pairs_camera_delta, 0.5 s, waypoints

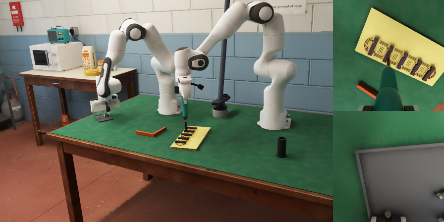R -410 26 2349, 6 95 30, -94 16 -31, 7. L 100 -60 1881, 7 95 31, 11 30 -95, 34. Camera 729, -7 -95 -30

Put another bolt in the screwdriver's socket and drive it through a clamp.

R: position x=+0 y=+0 z=+0 rotation rx=+0.0 ry=+0.1 rz=+0.1 grip=-7 | L: position x=+0 y=-1 z=+0 grip=-33
